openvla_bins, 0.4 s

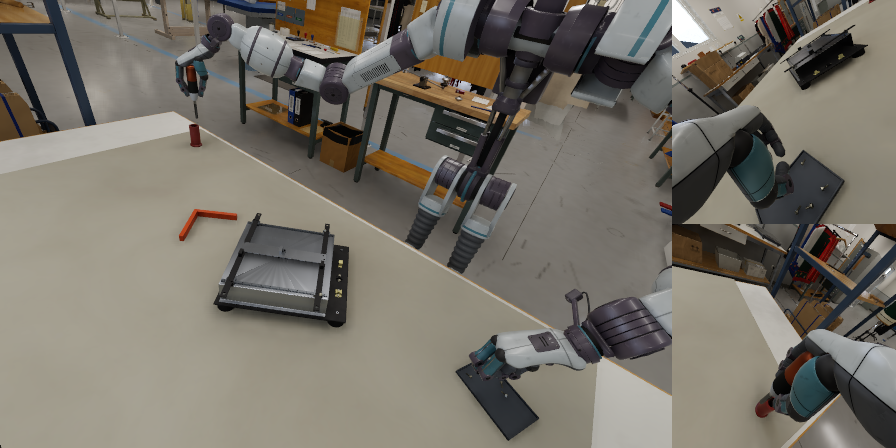R -542 -506 1208, -13 81 57, -99 -8 -10, 20, tips 21 35 153, 34 78 154, 9 72 154. L 319 312 658, -26 77 58, 96 18 19, 1, tips 24 -42 133, 27 -75 135, 9 -54 92. Base. Camera 652, 15 -78 -60

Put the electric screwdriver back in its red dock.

105 124 156 125 139 136 11 127 128 127 128 128 128 128 128 128 128 128 128 128 128 128 4 128 128 128 128 128 128 128 128 128 128 128 128
